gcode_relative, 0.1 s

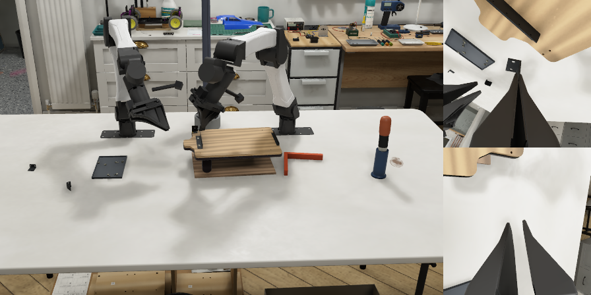R 354 -137 158, 57 36 -74, 70 25 66, 13. L 362 -18 168, 1 -53 -85, 85 45 -27, 1. Camera 1876 -40 835, -90 5 -44, 5 100 0

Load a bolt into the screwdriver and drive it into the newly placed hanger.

T1 G91 G1 X5.2 Y-20.8 Z-11.9 A-0.8 B3.0 C-4.8 S9.8
T2 G91 G1 X8.3 Y-4.9 Z-8.8 A1.7 B-3.1 C-4.7 S0.0
